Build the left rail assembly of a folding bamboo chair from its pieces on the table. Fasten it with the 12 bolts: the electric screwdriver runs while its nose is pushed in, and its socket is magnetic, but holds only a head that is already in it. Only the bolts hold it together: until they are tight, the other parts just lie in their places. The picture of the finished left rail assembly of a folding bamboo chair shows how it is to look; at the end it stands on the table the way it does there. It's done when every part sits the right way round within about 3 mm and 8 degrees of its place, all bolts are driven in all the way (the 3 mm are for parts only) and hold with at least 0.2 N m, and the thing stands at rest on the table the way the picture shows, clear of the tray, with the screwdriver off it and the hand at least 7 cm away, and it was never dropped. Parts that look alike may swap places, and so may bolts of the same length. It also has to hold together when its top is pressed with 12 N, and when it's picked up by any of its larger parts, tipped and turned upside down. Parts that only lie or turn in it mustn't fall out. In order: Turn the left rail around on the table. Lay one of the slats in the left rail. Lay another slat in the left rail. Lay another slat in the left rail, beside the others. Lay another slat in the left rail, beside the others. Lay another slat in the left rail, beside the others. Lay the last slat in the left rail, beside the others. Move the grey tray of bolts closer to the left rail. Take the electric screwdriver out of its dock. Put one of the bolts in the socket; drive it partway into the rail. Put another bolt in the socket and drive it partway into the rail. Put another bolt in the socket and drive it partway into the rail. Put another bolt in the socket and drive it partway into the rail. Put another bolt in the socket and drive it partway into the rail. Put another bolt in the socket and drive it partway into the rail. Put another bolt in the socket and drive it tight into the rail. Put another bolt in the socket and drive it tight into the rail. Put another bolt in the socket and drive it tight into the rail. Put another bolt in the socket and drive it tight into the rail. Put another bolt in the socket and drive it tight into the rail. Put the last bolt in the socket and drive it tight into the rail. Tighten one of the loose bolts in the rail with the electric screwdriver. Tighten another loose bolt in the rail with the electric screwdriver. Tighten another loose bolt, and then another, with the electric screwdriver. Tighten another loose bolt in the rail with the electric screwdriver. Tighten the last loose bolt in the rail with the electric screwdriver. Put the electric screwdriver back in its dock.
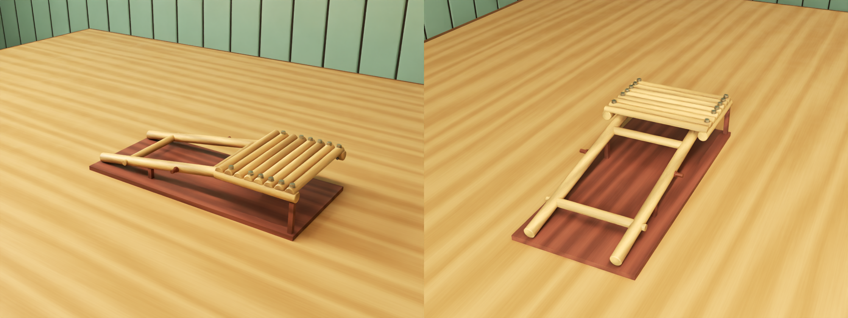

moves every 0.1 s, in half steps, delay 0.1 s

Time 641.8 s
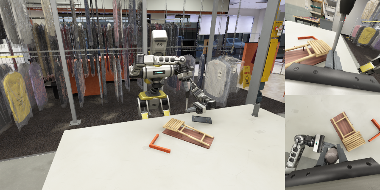C520 R584590514525592470422501437028e498539535 L582631516404513476476500597002e633628601

R500498500
hold
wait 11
L500502500500500500514
L500502500500500500512
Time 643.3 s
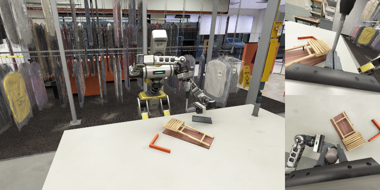C520 R584590514525592470422501437028e498539535 L582631516404513476476500597002e633628601

hold
hold
R500498500 L502498500
L510498502
L518498504498500498500
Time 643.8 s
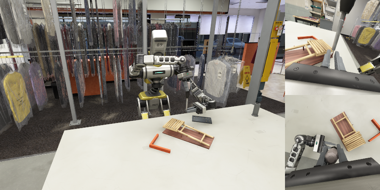C520 R584590514525592470422501437028e498539535 L583631516404513476476500597014e633628601

L526498508494502492500
R498500500 L532496512486506486495
R492500494 L534496516478508476500
R480500484 L530498516470510466500
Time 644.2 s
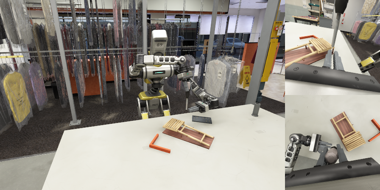C520 R583590513525592470422501437028e498539535 L588631518405519477479509597008e636626602

R464502470e468500492 L522500516462516458500
R450502458 L518502518458520454500
R436502448 L518502518458524454500
R426506444 L518502516460528454500
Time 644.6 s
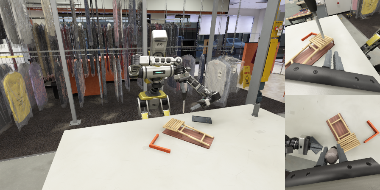C520 R573591504525592470422501437028e487541532 L594631522414547480504545589008e643619604

R422506440e436512492 L518502516462530454500
R424508440 L520502516464532454500
R430510446 L520506518468536456500
R438516452 L522510518470540456500
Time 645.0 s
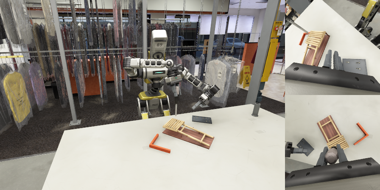C520 R556593491525592470422501437028e474545530 L598631526430570484543559569008e647614603

R450518458 L522514516474542456500
R458520464e474512498 L520520516476546456500
R466522472 L520526518478548458500
R474518480 L520528520482550460500
